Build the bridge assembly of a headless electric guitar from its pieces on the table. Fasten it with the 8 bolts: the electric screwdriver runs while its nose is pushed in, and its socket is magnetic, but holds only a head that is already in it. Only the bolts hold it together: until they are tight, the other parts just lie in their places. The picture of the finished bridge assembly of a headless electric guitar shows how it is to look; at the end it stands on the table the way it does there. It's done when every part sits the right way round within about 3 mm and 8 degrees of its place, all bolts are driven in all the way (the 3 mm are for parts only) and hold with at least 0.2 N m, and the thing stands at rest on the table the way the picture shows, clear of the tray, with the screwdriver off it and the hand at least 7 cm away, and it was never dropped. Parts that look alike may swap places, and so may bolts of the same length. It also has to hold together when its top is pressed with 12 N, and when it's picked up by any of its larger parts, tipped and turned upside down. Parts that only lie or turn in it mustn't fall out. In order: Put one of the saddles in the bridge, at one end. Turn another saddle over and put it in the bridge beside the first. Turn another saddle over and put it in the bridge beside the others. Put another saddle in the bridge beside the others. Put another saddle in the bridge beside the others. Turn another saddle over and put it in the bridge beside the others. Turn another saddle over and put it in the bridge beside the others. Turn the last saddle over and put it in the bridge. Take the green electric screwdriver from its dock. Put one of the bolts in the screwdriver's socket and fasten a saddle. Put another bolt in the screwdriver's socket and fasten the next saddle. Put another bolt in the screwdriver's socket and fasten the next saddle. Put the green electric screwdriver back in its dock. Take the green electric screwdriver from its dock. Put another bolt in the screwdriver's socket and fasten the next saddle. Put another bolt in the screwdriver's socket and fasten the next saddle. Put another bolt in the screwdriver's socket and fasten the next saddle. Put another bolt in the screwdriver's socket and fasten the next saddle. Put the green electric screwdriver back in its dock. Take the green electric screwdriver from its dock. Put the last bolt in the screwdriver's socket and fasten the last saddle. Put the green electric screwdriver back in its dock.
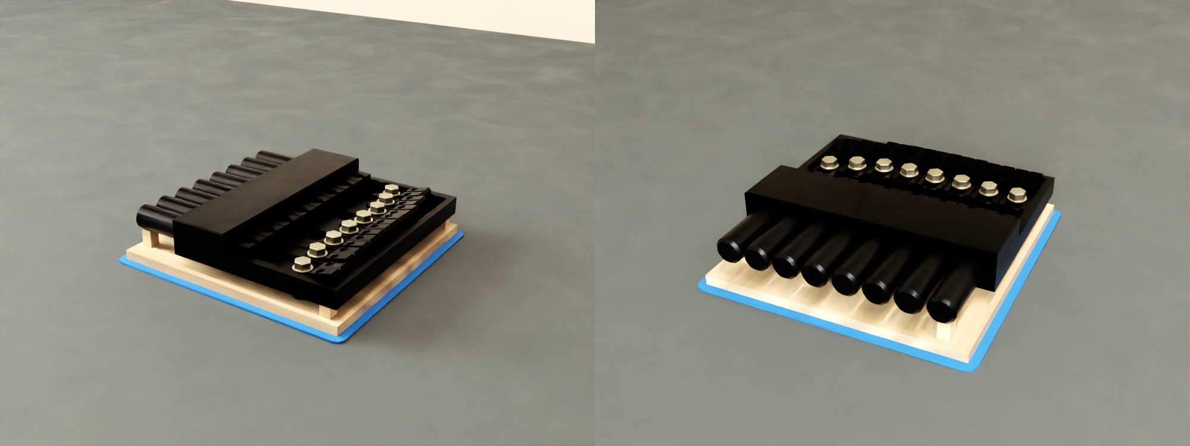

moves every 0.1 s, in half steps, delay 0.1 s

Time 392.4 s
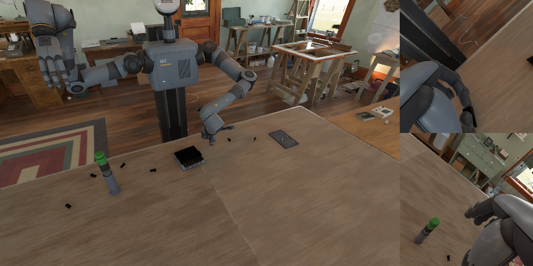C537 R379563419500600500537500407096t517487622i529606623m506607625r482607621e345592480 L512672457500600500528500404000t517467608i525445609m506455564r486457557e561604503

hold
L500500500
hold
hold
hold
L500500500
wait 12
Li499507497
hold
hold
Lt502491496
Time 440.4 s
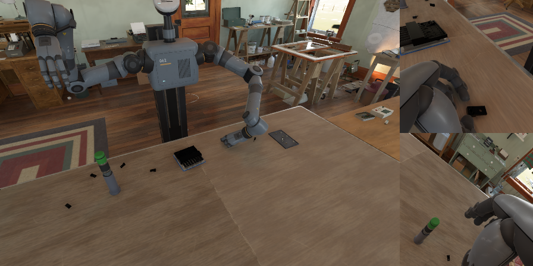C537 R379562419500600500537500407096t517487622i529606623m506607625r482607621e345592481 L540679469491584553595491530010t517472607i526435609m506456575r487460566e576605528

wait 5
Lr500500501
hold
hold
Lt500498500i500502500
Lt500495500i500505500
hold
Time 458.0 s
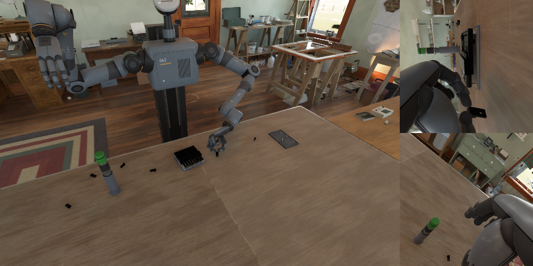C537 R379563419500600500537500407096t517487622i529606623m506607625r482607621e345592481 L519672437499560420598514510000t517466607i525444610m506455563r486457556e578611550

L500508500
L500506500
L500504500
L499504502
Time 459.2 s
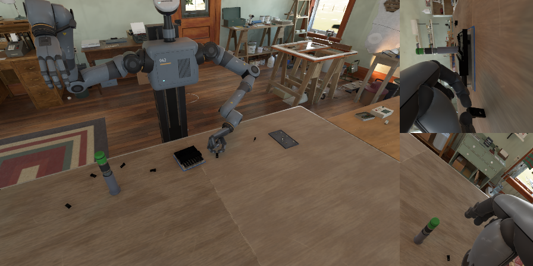C537 R379562419500600500537500407096t517487622i529606623m506607625r482607621e345592481 L519674438499560420598514510000t517467608i525445609m506455563r486457556e577611550

hold
hold
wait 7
L501500507
L501502512
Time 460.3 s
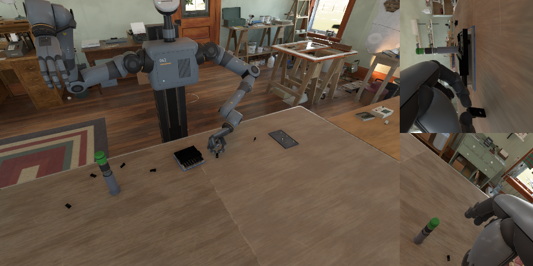C537 R379563419500600500537500407096t517487622i529606623m506607625r482607621e345592481 L519674437499560420598514510000t517467608i525445609m506455563r486457556e577611550

L501504512
L500504509
L500506509t502494497
L499506508t500498499m500500501r500500501
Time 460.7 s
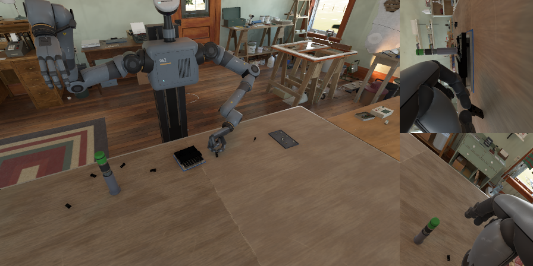C537 R379562419500600500537500407096t517487622i529606623m506607625r482607621e345592481 L519675440499560420598514510000t518464607i524449607m506455563r486457556e578611551

Lt500503500i501496501m500501504r500501504
Lt499508503i501489502m500502508r500501505
Lt499510502i501486502m500500506r500503507
Lm500500506r500502507
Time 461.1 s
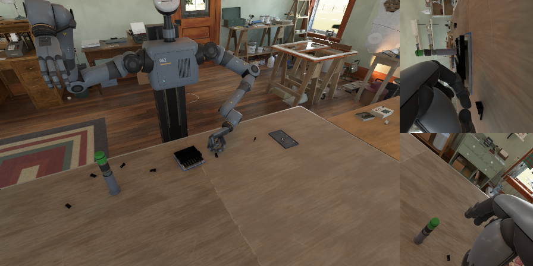C537 R379562419500600500537500407096t517487622i529606623m506607625r482607621e345592481 L519676441499560420598514510000t518465606i525445608m506456567r487458559e578611552

Lt500504500m500499505r500501505
Lm500500504
hold
hold
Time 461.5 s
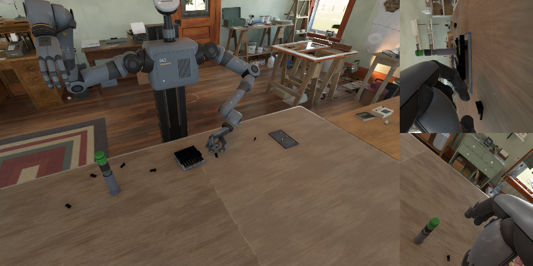C537 R379563419500600500537500407096t517487622i529606623m506607625r482607621e345592481 L519676441499560420598514510011t517472608i526435609m506456574r487460566e578611552

hold
L500496500
L500490500
L502482501
L501472503
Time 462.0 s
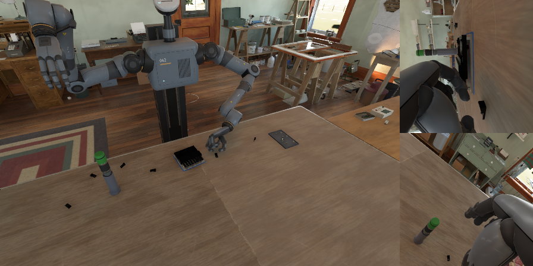C537 R379563419500600500537500407096t517487622i529606623m506607625r482607621e345592481 L519674440499560420598514510011t517473608i526435609m506456575r487460566e578611552

L498472504
L499484502
hold
hold
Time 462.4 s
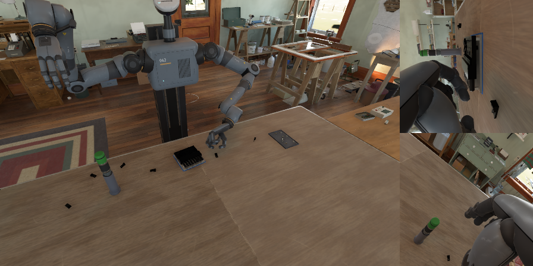C537 R379562419500600500537500407096t517487622i529606623m506607625r482607621e345592481 L519670441500560420598514510011t517473608i526435609m506456575r487460566e578610554

hold
hold
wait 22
L500492500504506500500
L503484499509514500500e526432457
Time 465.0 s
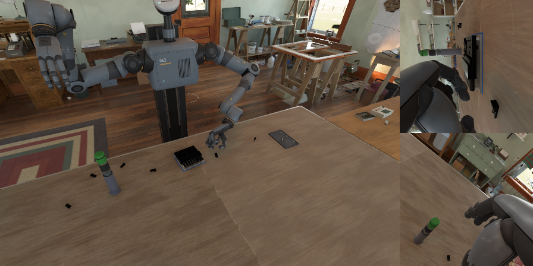C537 R379563419500600500537500407096t517487622i529606623m506607625r482607621e345592481 L519670441499561421598515510011t517473608i526435609m506456575r487460566e578610554

L506480496514522498500
L500480500519530497500
L497480501519534497500
L500484500519534497500
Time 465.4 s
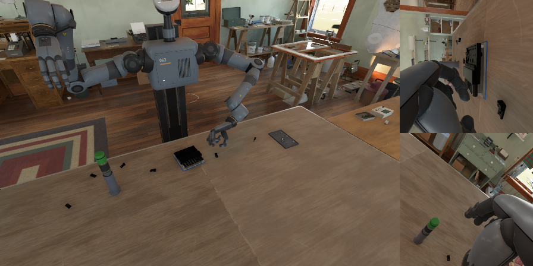C537 R379563419500600500537500407096t517487622i529606623m506607625r482607621e345592481 L519666441487569428599512494011t517473608i526435609m506456575r487460566e581601547

L501488498519534496500
L501492498520534494500
L501496498519532491500
L499498497517532490500
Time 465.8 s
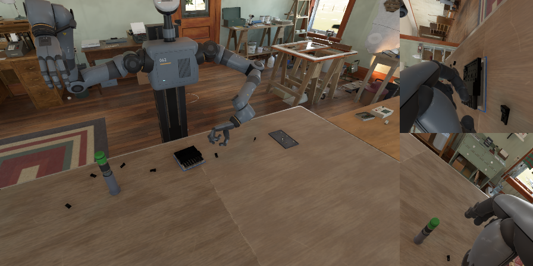C537 R379563419500600500537500407096t517487622i529606623m506607625r482607621e345592481 L519664441474578443595511471011t517473608i526435609m506456575r487460566e580602539

L499500497517532490500
L499500497517532490500
L499498497516532488500
L498498499515532487500
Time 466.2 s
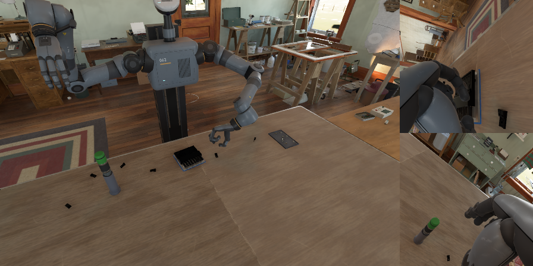C537 R380562419500600500537500407096t517487622i529606623m506607625r482607621e345592481 L519664441468586460586509450011t517473608i526435609m506456575r487460566e577602528

L498498499515532487500e478486442
L496498498514532484500
L496498498512532483500
L496500498512532483500
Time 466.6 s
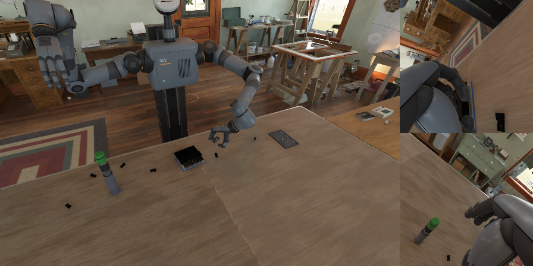C537 R379562419500600500537500407096t517487622i529606623m506607625r482607621e345592481 L519663441470592476573507432011t517473608i526435609m506456575r487460566e572600515

L496500498510532483500
L496498498510532483500e465478450
L496500500508532482500
L496502500506532481500
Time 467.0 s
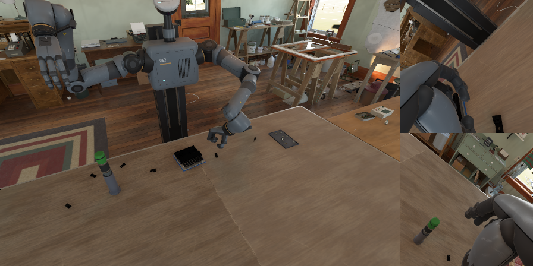C537 R380562419500600500537500407096t517487622i529606623m506607625r482607621e345592481 L518663440477597490555504417011t517473608i526435609m506456575r487460566e565597505

L495508502506532481500
L496514500506532481500
L496522500504532480500e463494466
L495528502502532481500
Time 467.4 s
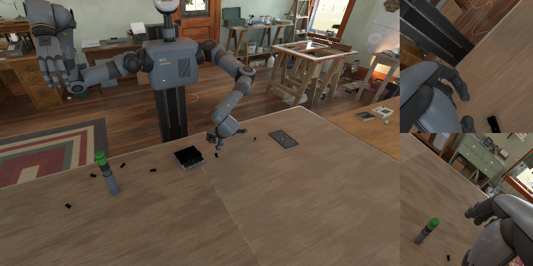C537 R379563419500600500537500407096t517487622i529606623m506607625r482607621e345592481 L518665441489599498534502406011t517473608i526435609m506456575r487460566e557596497

L497534503500526485500
L497536501500518489500
L499526502501510494500
hold
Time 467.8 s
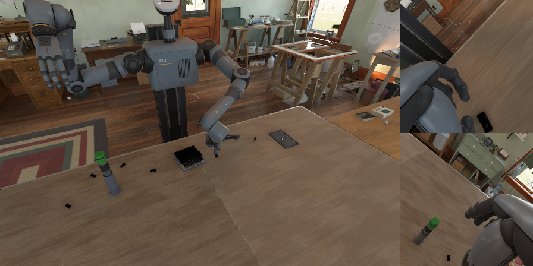C537 R379562419500600500537500407096t517487622i529606623m506607625r482607621e345592481 L517672441499600500517501401011t517473608i526435609m506456575r487460566e550597492

L500502500
hold
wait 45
L500500500500498500500
L503502499500492500500t501497499i500502499m500500499
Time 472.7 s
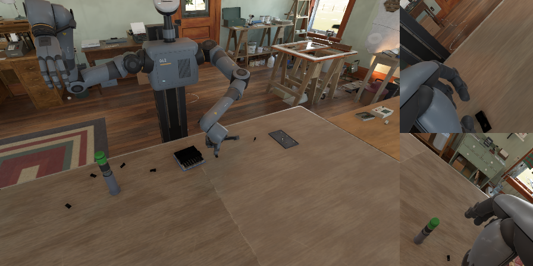C537 R379563419500600500537500407096t517487622i529606623m506607625r482607621e345592481 L517673441499600500517500401011t517473608i526435609m506456575r487460566e549597492

L504504500500486500500t501495498i500505498m500500497r500500497
L505504498500482500500
L503504497500480500500t500497499m500500497r500500497
L503510497500482500500t499502501i500498501m500500503r500500503
